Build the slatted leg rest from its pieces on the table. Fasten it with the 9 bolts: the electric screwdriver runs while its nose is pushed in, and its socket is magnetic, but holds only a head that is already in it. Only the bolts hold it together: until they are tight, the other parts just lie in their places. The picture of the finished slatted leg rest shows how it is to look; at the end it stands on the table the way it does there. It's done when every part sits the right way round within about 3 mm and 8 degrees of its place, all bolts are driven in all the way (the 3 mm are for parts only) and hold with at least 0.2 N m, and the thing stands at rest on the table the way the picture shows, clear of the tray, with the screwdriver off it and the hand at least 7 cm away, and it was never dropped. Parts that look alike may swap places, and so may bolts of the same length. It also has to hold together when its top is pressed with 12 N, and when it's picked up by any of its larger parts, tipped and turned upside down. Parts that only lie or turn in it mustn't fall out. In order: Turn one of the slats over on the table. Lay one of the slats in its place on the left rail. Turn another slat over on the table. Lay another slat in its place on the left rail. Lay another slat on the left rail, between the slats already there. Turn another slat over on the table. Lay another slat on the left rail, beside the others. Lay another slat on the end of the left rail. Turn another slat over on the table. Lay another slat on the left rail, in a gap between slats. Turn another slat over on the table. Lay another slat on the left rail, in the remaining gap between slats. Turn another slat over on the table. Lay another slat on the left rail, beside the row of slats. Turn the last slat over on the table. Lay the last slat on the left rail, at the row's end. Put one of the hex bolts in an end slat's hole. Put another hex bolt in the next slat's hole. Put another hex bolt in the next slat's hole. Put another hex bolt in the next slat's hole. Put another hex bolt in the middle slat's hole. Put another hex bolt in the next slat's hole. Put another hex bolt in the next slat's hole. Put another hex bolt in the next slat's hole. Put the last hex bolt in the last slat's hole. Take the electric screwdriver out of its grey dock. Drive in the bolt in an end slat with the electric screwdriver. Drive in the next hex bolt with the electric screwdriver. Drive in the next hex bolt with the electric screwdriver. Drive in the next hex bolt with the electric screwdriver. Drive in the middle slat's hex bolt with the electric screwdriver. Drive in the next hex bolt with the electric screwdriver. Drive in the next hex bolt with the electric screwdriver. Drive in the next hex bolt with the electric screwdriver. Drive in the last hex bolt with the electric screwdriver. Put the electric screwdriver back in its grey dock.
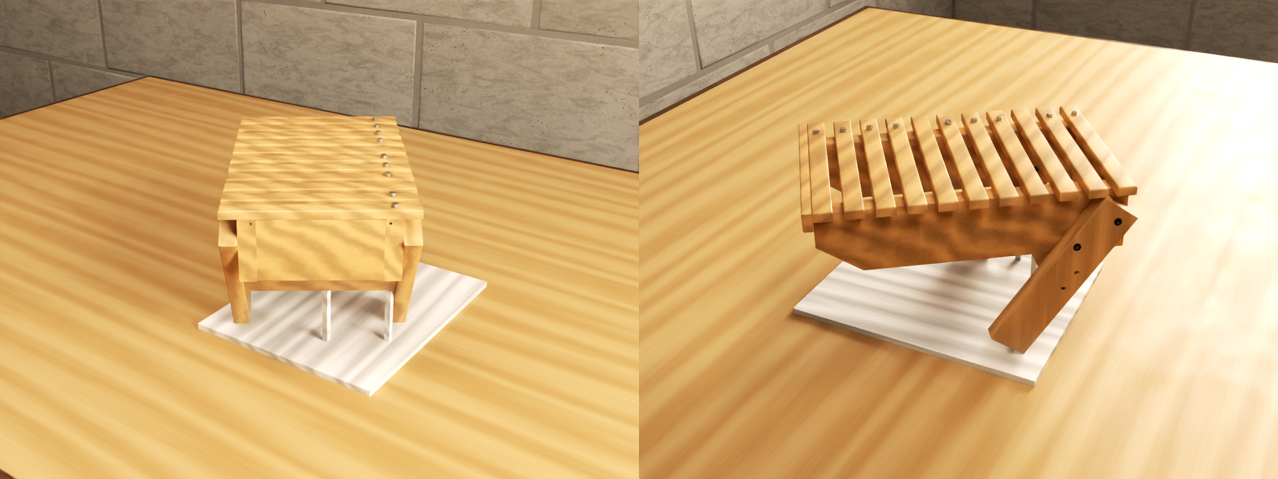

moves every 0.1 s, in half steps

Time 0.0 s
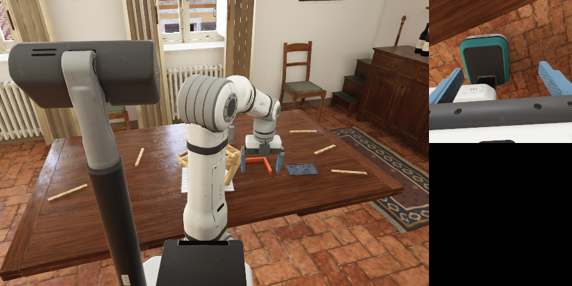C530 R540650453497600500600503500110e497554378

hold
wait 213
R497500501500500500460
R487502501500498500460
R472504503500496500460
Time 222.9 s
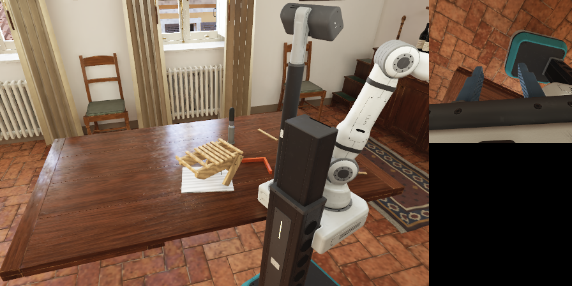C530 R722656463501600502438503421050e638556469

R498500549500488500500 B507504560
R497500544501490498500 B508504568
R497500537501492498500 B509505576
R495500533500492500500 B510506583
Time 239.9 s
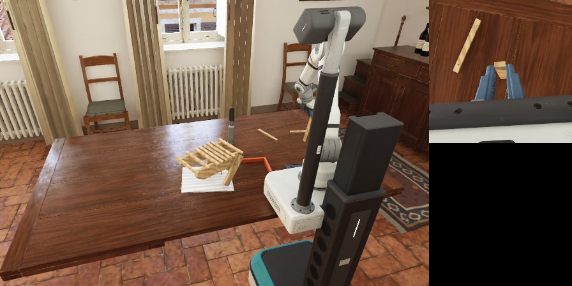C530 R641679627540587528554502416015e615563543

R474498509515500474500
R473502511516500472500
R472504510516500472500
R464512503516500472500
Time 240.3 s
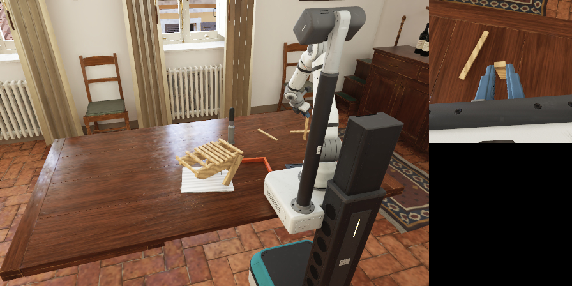C530 R635679629556574537555501416015e609565546

R454520493519500472500
R441526480516500477500
R432526468509500487500
R429528459499500502500
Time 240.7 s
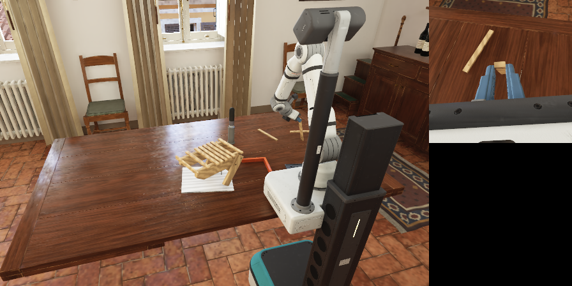C530 R622684624566562544555501417015e598569551

R428536453490500518500
R431538456484500528500
R435542461480500533500
R446544466479502534500
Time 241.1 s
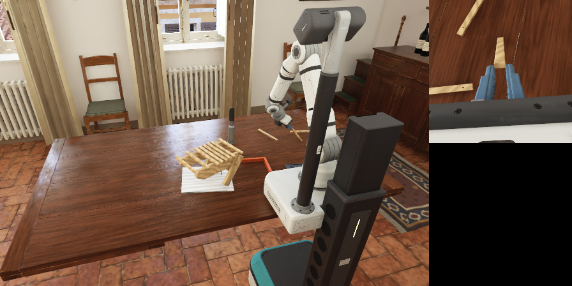C530 R608693615553577536555502416015e594568549

R457544471479502534500
R465546476479500534500
R466550482479500534500
R470552487479500534500
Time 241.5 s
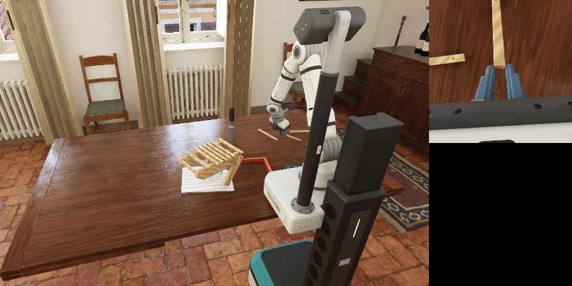C530 R600703610533592523554502416015e595569550

R475552488480500533500
R480550491481500531500
R483548493483500529500
R491544496488500525500
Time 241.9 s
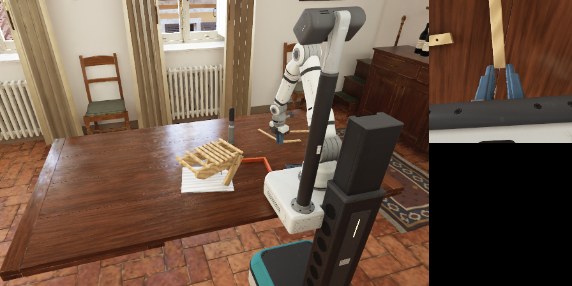C530 R595714608512599510553502415015e598573558

R495540497490500522500
R495532497490500518500
R495524497491500513500
R495516497493500510500
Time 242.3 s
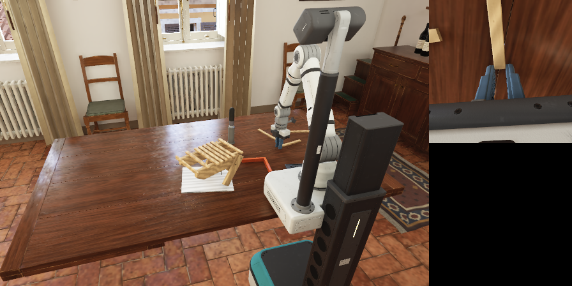C530 R594720608501600504553503415015e601577564

R497510498496500507500
R498506499
R499502497499498502515
R501500498500500500513
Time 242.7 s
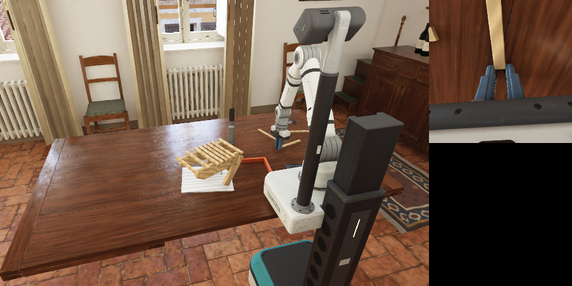C530 R594721607498600502553503415015e601579565

hold
hold
hold
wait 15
R500496500
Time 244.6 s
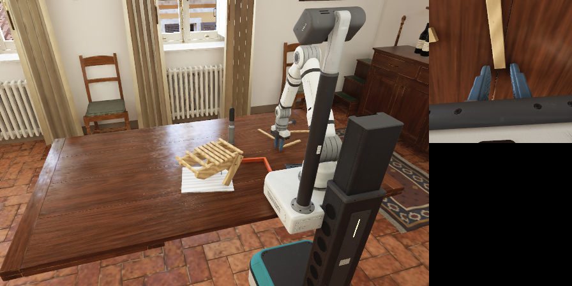C530 R594722607499600502553503415028e601579565

R500488500
R508480503
R533478515
R558482532
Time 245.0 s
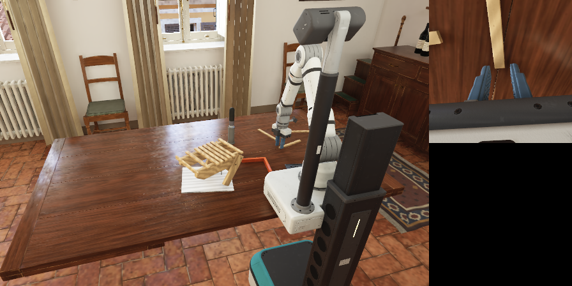C530 R597718609499600502553503415028e604577564

R574494548
R578502553
R577502550
R573500542
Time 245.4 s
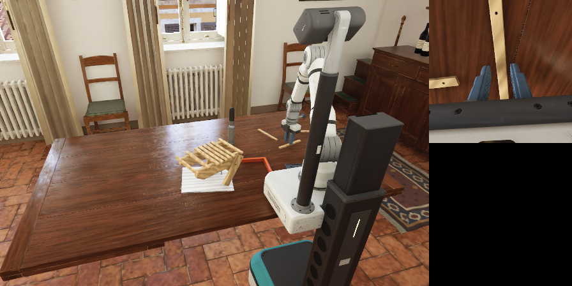C530 R613718619498600502553503415028e613580568

R560498533
R544498525
R528500516
R517500511
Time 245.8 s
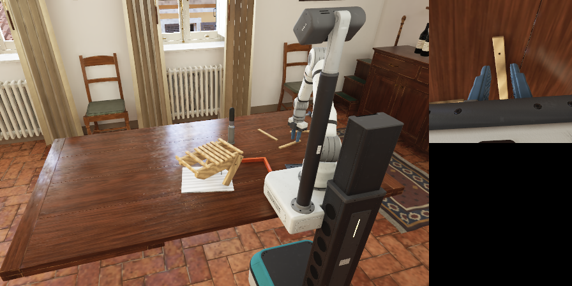C530 R623717625498600502553503415028e618582570

hold
hold
hold
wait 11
R501502498
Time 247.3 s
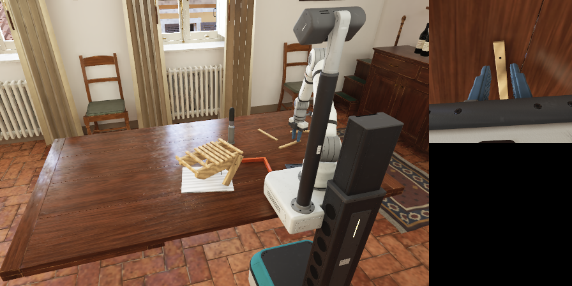C530 R624717625499600502553503415028e619582570

R503510499
R503516499
R500516500
R499512502
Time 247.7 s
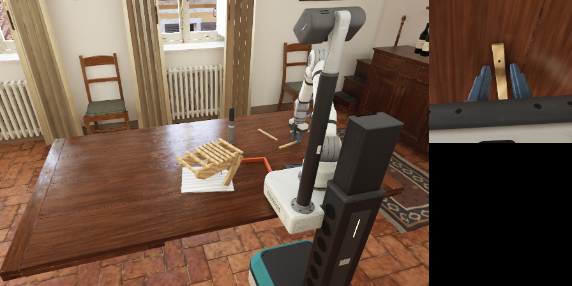C530 R624720625499600502553503415028e619584572

R499506502
R499504502
hold
hold
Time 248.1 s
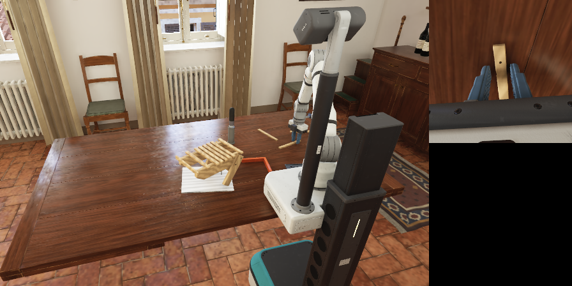C530 R624721626499600502553503415028e619585573

R500500500500500500483
hold
hold
hold
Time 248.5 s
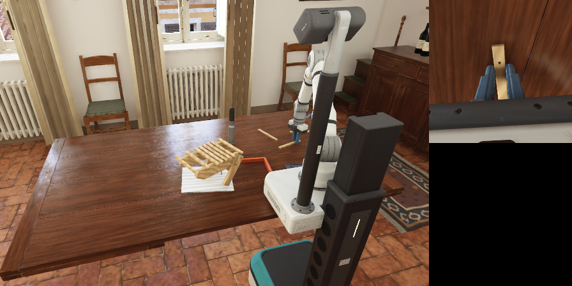C530 R624721626499600502553503415015e619585573

hold
hold
R500500500500500500496
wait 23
R500498500
R500488500
R498472499
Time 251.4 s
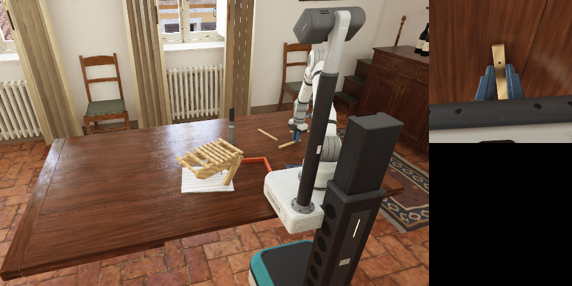C530 R624720626499600502553503415015e619584572

R483450496500494500500
R465430495500488500500
R443420491500480500500
R430420486500476500500
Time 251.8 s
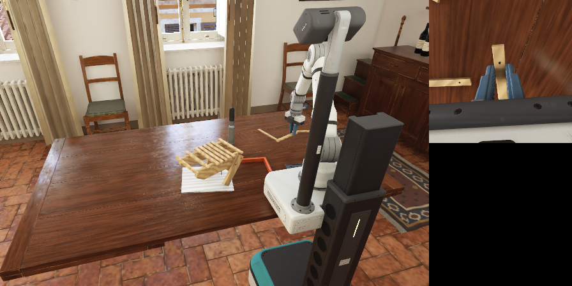C530 R615705624499600503562503421015e615576564

R423420489500474500500
R422420493500474500500
R422424493500474500500
R422430491500474500500
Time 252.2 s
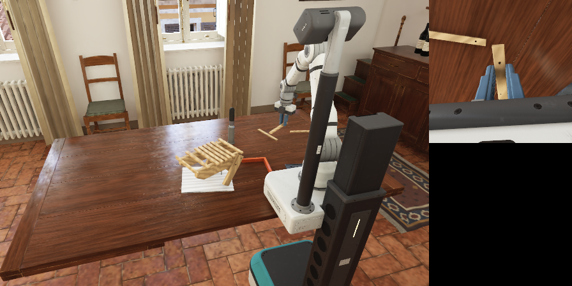C530 R598689622499600503576503435015e607569552

R419434488500472500500
R412436487500470500500
R410442480502468501500
R407450473502468501500
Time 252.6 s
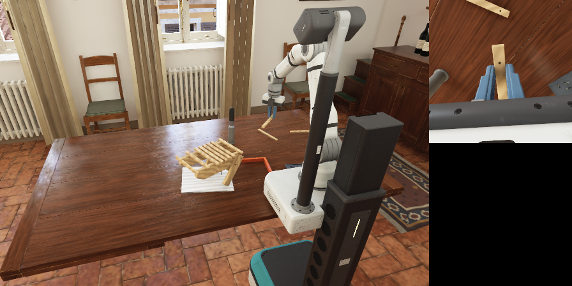C530 R579676618498600504588503453015e602564543

R405462465500466500500
R404472459500464500500
R403482451500464500500
R403488447502464501500
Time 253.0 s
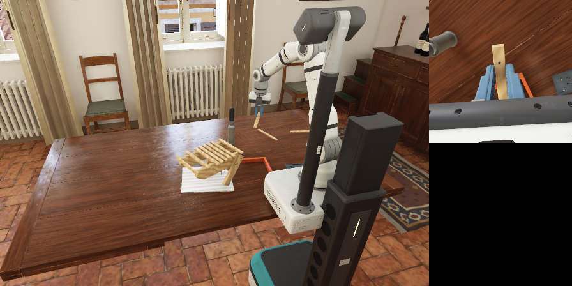C530 R559670609498600504597502478015e596562537

R405494448502464501500
R408500447502462501500
R408502443500462500500
R410500437500464500500
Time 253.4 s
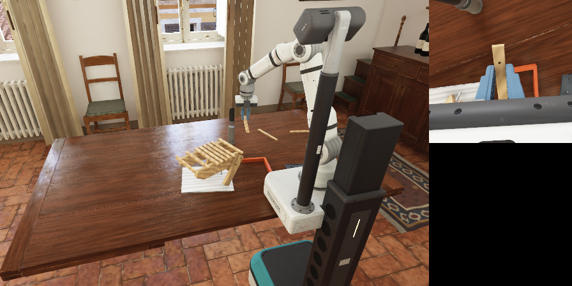C530 R539670597498600504600502505015e590562532

R412496431501464503500
R415494426501462503500
R418490421502462501500
R422488418502464501500
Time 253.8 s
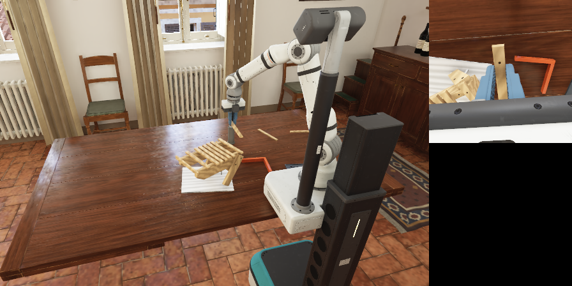C530 R521669581496600505595502532015e584562526

R431490417499464502500
R435492417499464502500
R440490418501464503500
R444490421501468503500
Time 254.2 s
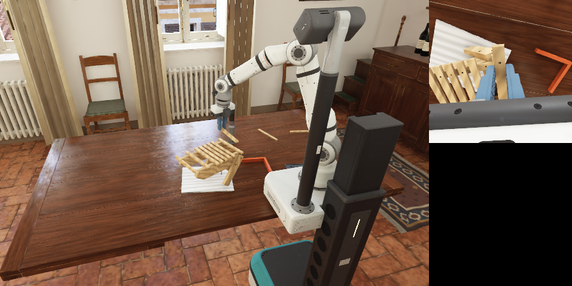C530 R507667563494600504583503556015e581561520

R459508443500478500500
R474530468500486500500
R487536487
R498526496
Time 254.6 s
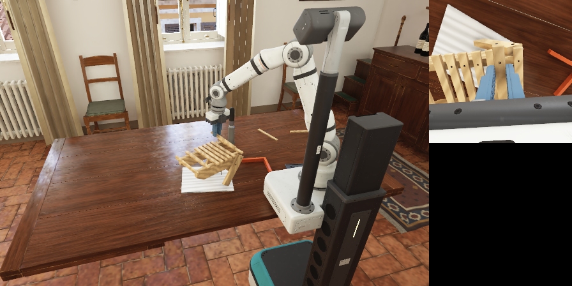C530 R502672556493600504578503563015e577562518

R500512500
hold
hold
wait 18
R503502499
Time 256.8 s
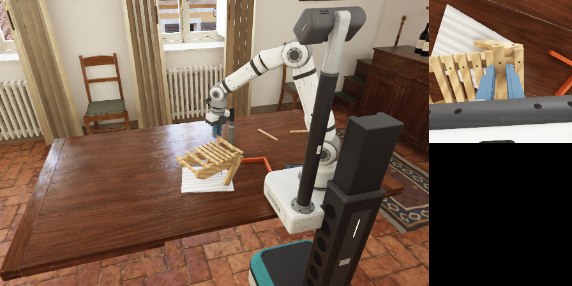C530 R503673556493600504578503563015e576563519

R505508496
R509514494
R513520492500498500500
R516522491
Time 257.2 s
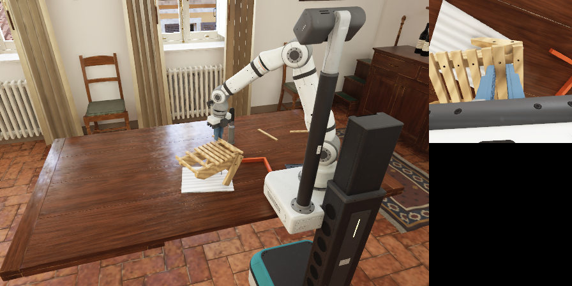C530 R505676555493600504577503563015e576563519

R514522490
R509518494
R504512498500498500500
R503506499
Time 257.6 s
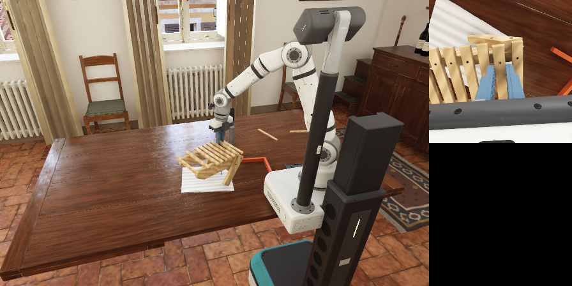C530 R506680554493600504577503564015e576563519

R502504501
R500504500
hold
hold
R500500500
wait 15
R499500502
hold
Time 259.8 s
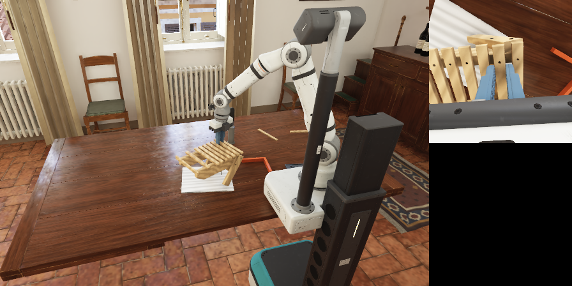C530 R506680554493600503577503564015e576563519

hold
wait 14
R500500500500500500514
R500500500500500500505
hold
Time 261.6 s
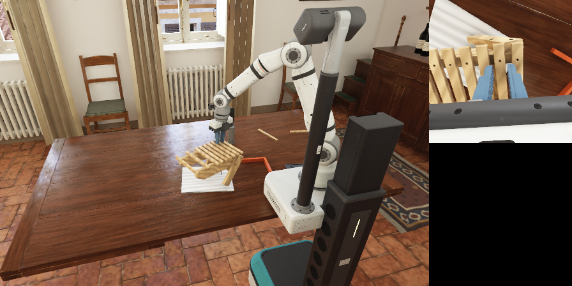C530 R506680554493600504577503564024e576563519

hold
hold
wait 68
R500494500
R502482501
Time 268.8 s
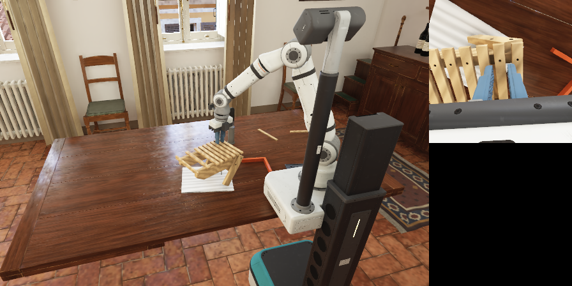C530 R506680554493600504577503564020e576563519

R513472509500498500530
R538468523500494500500
R560474540500490500500
R577486554498488499500
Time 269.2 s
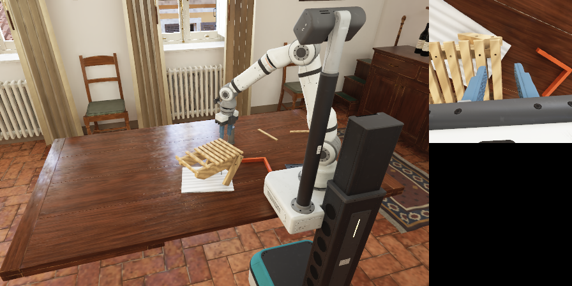C530 R515674560493600503573503568044e583560518

R584496562498486499500
R587498564498484499500
R589500561499484497500
R591500562501484498500
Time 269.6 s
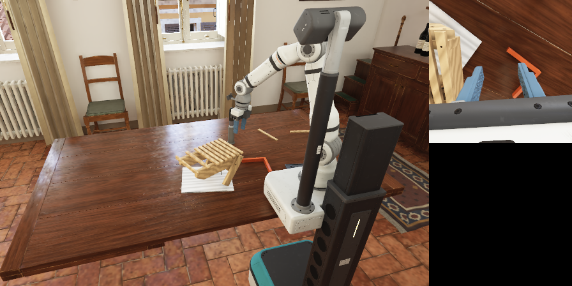C530 R534674573493600501565504576050e591559520

R593500563501484498500
R594500561499486497500
R592500560499486497500
R592498560501484498500
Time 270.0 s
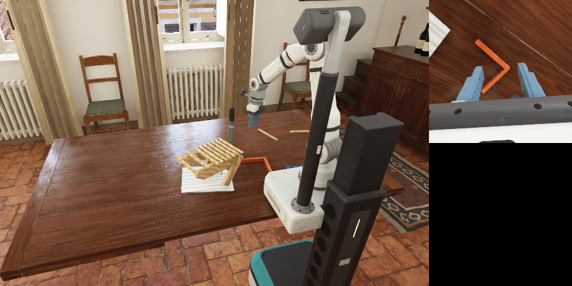C530 R553674586493600500556504583050e597558523

R593496563501484498500
R591496566499484497500
R588498567499484497500
R588498562501486496500
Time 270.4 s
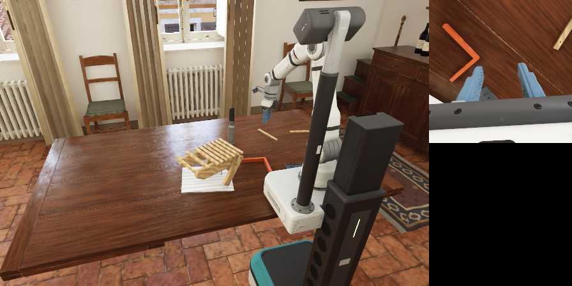C530 R572673600494600498546504589050e602559528

R589498558502486497500
R587498557501484498500
R588496559499484497500
R590498563499484497500
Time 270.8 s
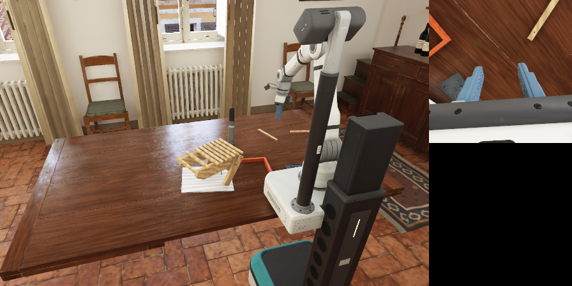C530 R591672612495600498536504593050e606560535

R589500565501484498500
R588504562501484498500
R588504559501486496500
R589502558501486496500
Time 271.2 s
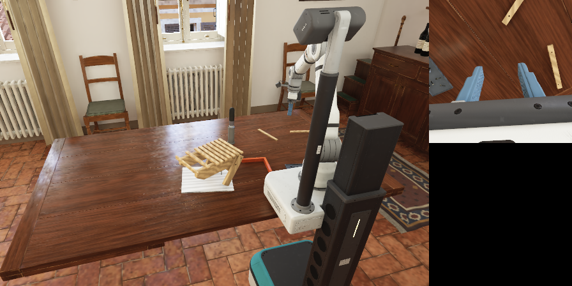C530 R610673625497600497525503597050e612564545

R589498558501484498500
R590498556501484498500
R591498559501484498500
R591496562499486497500
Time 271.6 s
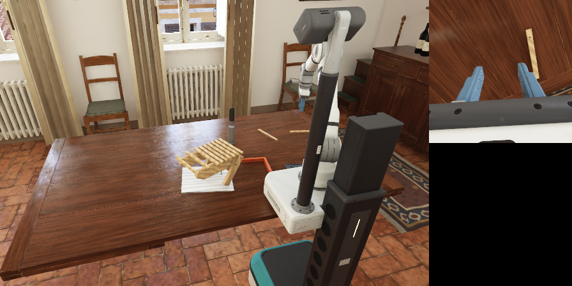C530 R629672638498600497513503599050e619570554

R593496563499486497500
R594498564501484498500
R594500561501484498500
R586498558501486498500
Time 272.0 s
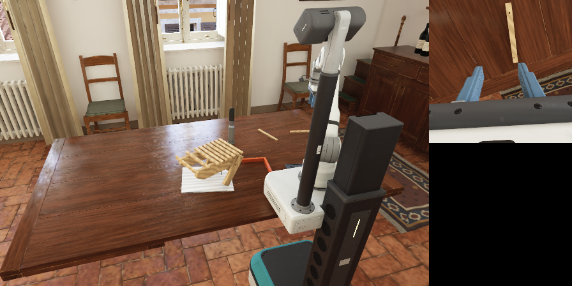C530 R649672651499600497502503600050e628579565

R575496550501488498500
R560496540501490498500
R542498531501492498500
R526500522
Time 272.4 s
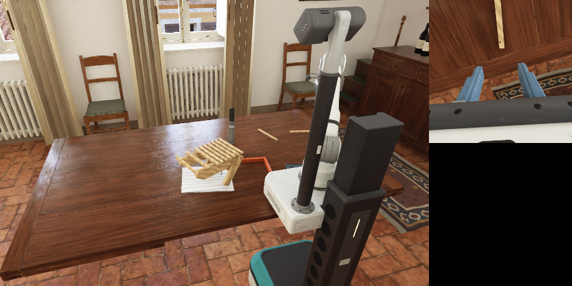C530 R660671659500600497495503600050e635588573

R515500513501498498500
hold
R502500501
hold
hold
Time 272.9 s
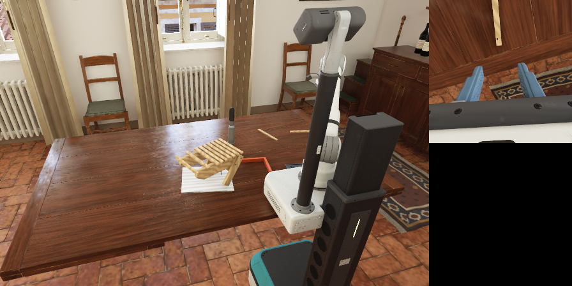C530 R662671660500600497495503600050e636590574

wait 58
R498500499500500500476
R494506498501500496500
R488514499501500491500
R478528500500500483500
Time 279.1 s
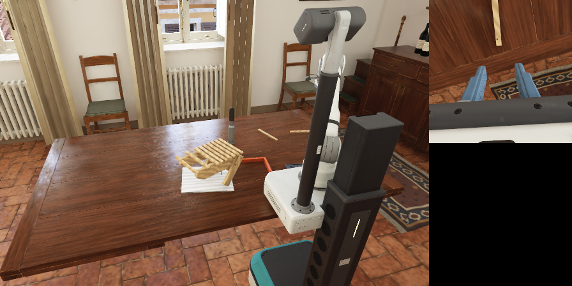C530 R661673660503600498495503600037e634589574

R468540500500500476500
R458548498501500469500
R451550494502500465500
R449552490502500465500
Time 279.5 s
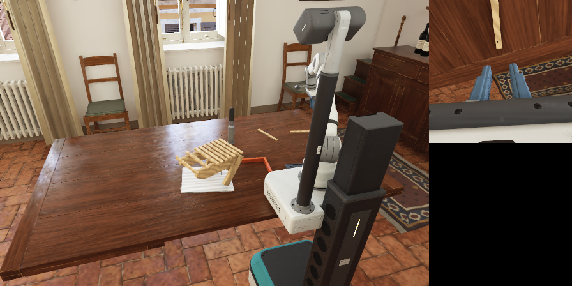C530 R653683659524597498496503600026e625588575

R448554491502500465500
R451552494502500465500
R452548496501500462500
R451548498501500462500
